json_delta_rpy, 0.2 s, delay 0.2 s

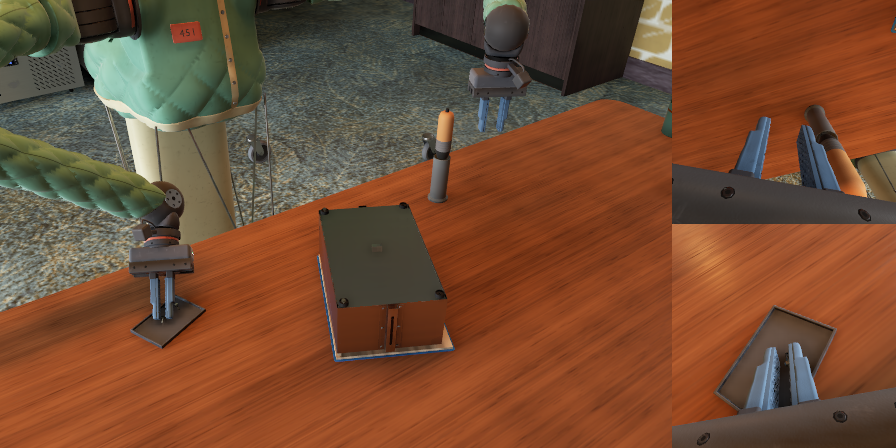R 606 -328 18, 68 -35 -64, -45 -89 0, 11. L 658 423 214, 0 0 -100, -50 -87 0, 28. Camera 1476 -539 791, -68 46 -57, 56 83 0

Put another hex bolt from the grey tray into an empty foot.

{"right": {"position": {"x": 0.0, "y": 0.1, "z": 0.0}}, "left": {"position": {"x": -0.6, "y": 0.1, "z": 0.1}}}
